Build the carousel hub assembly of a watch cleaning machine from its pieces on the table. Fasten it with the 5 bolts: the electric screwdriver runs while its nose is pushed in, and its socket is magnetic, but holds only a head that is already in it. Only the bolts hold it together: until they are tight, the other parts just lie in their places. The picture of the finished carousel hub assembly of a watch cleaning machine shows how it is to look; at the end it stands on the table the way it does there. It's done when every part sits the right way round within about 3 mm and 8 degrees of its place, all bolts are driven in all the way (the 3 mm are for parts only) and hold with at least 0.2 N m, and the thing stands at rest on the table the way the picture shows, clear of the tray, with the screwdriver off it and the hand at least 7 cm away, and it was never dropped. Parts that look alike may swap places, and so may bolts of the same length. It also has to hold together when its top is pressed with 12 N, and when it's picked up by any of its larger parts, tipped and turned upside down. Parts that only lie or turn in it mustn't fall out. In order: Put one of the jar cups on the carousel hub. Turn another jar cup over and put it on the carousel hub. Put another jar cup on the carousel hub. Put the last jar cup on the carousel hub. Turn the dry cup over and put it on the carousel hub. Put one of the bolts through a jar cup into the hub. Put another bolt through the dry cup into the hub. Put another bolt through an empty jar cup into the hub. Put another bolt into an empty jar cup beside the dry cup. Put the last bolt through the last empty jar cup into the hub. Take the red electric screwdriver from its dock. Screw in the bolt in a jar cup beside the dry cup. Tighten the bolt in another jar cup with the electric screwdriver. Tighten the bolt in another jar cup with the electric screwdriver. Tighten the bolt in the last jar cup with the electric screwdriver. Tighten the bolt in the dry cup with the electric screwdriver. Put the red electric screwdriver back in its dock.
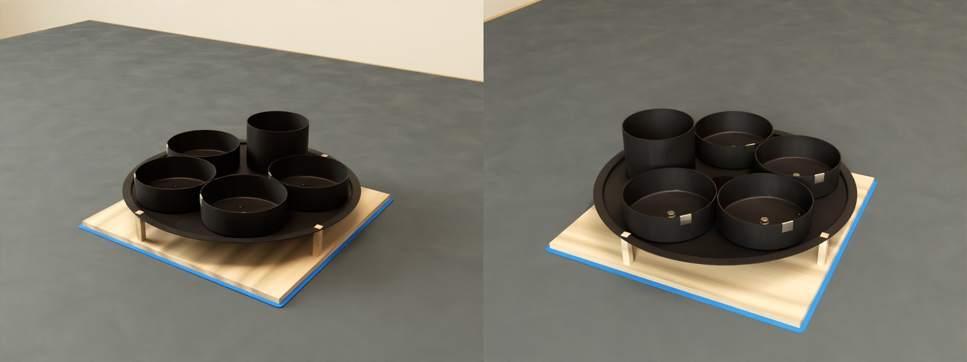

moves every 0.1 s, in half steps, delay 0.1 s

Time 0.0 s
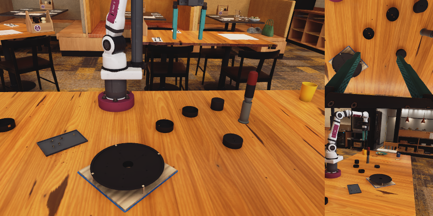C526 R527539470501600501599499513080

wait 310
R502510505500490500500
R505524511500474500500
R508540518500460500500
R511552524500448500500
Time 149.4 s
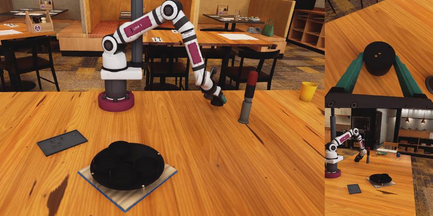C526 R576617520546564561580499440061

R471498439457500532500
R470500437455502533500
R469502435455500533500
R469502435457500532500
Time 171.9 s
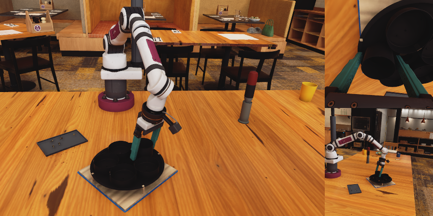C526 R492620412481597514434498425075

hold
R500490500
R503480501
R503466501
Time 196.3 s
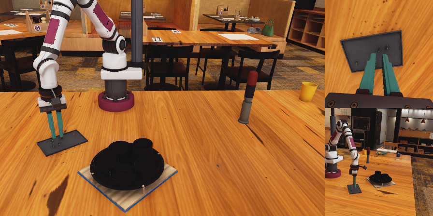C526 R417621433500600498411499455013

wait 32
R500504500
R500514500
R500522500500498500500
R503526501
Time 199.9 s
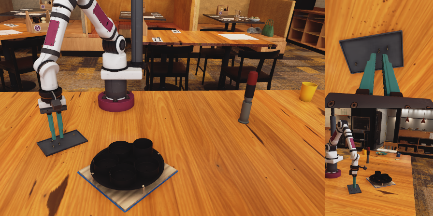C526 R417623433500600498411499455013

R503524501
R500518500
R497510499
R499504498
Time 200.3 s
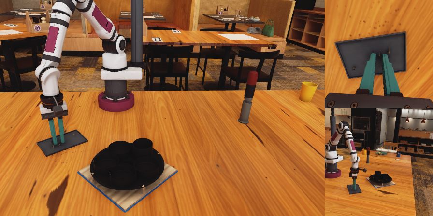C526 R417627433500600498411499454013

R500502500
hold
hold
R500500500500500500487
hold
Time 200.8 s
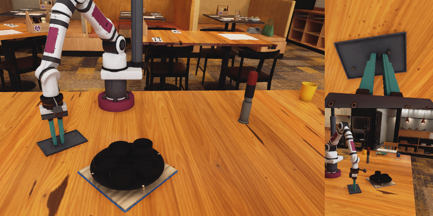C526 R417628433500600498411499454013

hold
hold
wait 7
R500494500
R502484499
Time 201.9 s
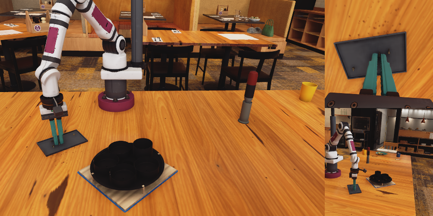C526 R417628433500600498411499454006

R506488499500502500500
R511500500500506500500
R511508500
R506510499500502500514
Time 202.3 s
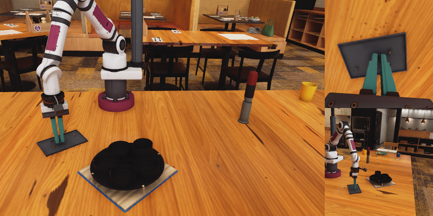C526 R419626433500600498410499456006

R502508499500500500507
hold
hold
R500500500
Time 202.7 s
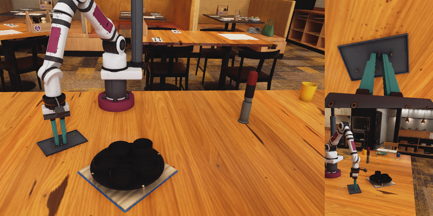C526 R419627433500600498410499456013

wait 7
R500498500
R500484500
R502470499497500497500
R503472497488500492500
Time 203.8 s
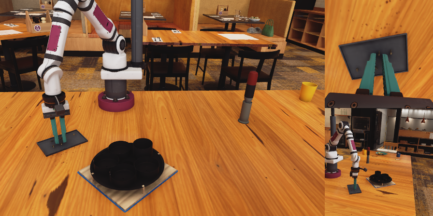C526 R419625433500600497410499456013

R503482497477500488500
R500490500475500487500
R499494503475500489500
R497496503478500490500
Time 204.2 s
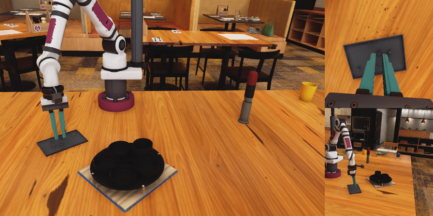C526 R419621433508598482410499457013

R496498506481500491500
R498498505483500490500
R497498503483500490500
R497500503481500491500
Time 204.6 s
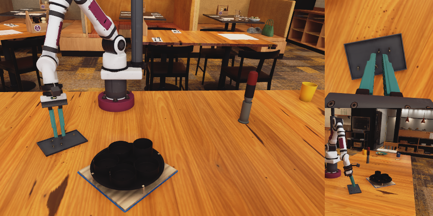C526 R418621434514594469410499457013

R498500505478500490500
R499498507475500487500
R497498508469500485500
R496498511462500484500
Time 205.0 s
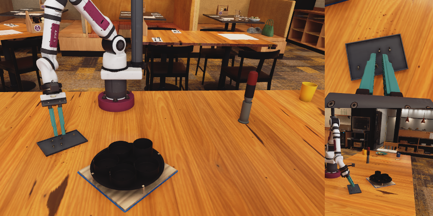C526 R418621436522586454410500457013

R495498513454500481500
R493498514446498476500
R492496517442500473500
R492496517446500476500
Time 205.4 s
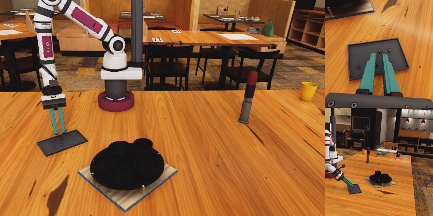C526 R417621439535561428410500457013

R493498514454500479500
R495504509469500485500
R498508505483500492500
R499508503492500497500
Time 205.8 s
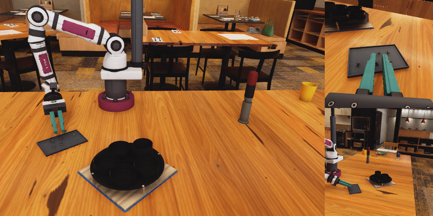C526 R416621441541533415410500457013

R500504500497500497500
hold
R500500500
hold
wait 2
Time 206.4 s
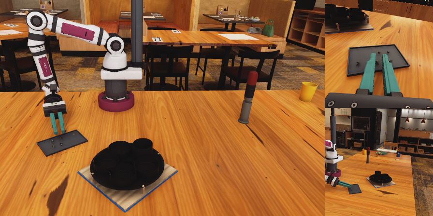C526 R416622441541530414410501457013

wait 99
R502502495
R507506486
R511508475
R513510470
R513512470
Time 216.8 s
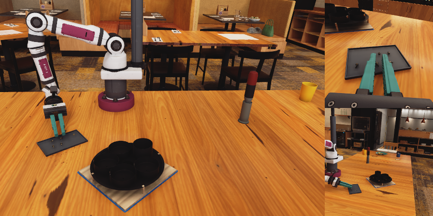C526 R417623439541530414410501457013

R512512473
R510510478
R506508484
R505506491
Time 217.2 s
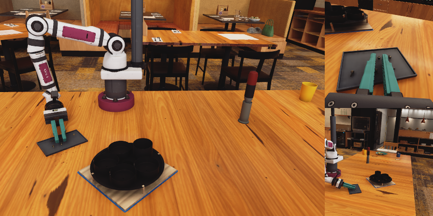C526 R420625433541530414410501457013

R501504497
R500504500
hold
hold
